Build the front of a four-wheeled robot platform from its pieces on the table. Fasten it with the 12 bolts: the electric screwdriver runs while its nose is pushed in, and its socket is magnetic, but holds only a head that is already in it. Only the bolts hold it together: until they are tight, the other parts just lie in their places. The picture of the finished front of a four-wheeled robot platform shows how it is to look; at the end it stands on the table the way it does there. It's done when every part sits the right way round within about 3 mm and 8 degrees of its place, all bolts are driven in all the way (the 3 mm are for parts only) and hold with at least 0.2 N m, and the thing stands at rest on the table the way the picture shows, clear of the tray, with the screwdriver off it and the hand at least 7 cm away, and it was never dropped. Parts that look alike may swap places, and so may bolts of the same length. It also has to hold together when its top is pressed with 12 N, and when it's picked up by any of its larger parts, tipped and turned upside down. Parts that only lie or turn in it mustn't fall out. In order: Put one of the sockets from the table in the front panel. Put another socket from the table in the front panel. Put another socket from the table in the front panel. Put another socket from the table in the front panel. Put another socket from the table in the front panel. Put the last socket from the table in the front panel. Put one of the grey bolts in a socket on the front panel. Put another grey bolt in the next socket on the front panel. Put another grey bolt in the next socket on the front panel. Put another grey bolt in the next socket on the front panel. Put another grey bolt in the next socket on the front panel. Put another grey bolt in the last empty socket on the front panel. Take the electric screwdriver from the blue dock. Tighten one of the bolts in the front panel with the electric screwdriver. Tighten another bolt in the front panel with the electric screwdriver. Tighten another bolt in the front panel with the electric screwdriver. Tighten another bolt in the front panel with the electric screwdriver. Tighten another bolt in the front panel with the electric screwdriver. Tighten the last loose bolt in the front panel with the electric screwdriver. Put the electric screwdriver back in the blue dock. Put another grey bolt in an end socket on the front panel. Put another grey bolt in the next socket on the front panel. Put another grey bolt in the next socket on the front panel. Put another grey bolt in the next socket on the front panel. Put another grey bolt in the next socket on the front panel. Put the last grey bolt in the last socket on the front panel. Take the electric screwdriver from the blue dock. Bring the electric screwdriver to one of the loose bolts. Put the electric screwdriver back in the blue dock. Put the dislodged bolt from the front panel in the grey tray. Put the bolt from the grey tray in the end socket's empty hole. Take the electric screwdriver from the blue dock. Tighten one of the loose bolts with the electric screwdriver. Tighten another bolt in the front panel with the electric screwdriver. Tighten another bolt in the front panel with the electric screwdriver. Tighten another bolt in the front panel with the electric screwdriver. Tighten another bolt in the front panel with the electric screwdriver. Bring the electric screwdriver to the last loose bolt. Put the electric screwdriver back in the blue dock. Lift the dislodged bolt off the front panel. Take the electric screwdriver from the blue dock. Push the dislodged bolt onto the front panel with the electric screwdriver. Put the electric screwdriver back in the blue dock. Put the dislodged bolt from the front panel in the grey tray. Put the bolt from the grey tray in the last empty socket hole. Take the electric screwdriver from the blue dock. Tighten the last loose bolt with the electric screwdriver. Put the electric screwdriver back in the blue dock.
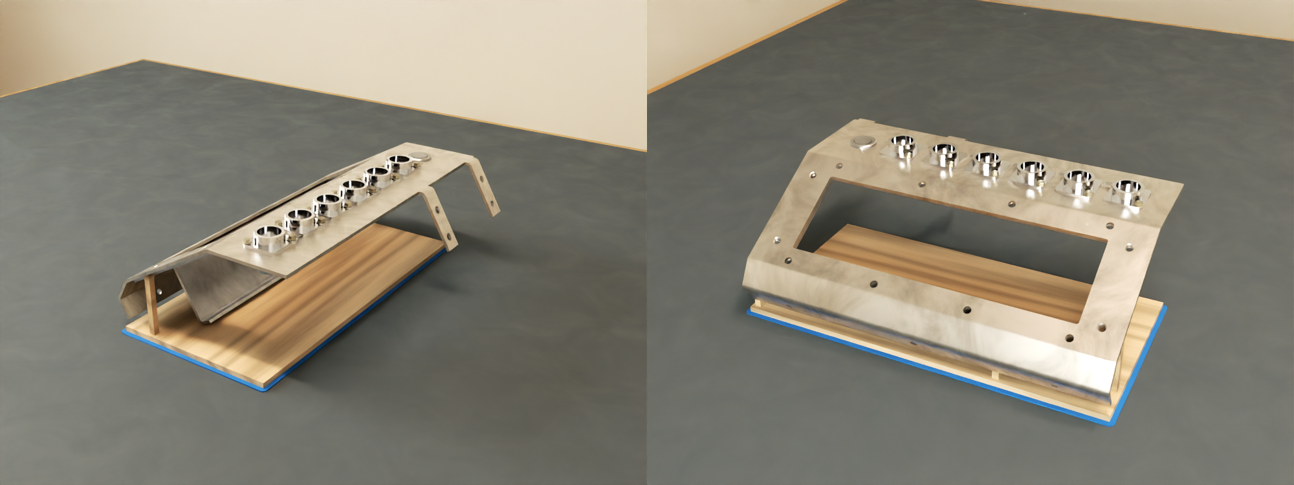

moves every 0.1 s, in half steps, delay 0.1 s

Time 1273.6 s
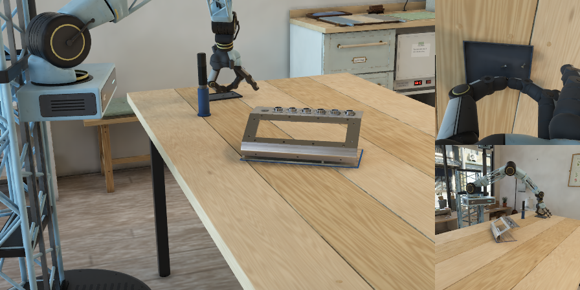C517 R506634849500596527593490535000t500488657i530611667m500509659r470610668e485501737

hold
R498500499
hold
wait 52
R501498498
R504484485
